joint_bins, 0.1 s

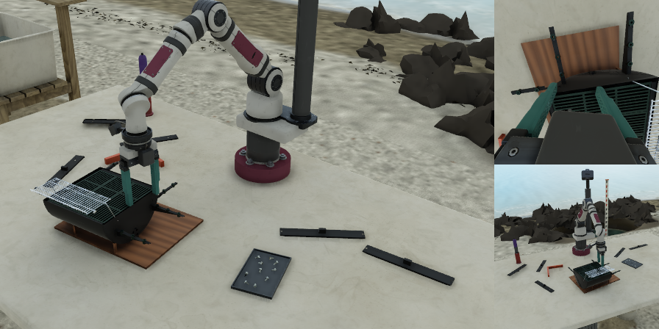R joints 3 39 90 -16 60 -103, 450 -20 113, 0 1 -100, 99 -11 0, 66. Camera 1178 902 839, -68 -55 -49, -64 77 1

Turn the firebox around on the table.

129 126 132 129 127 114 204
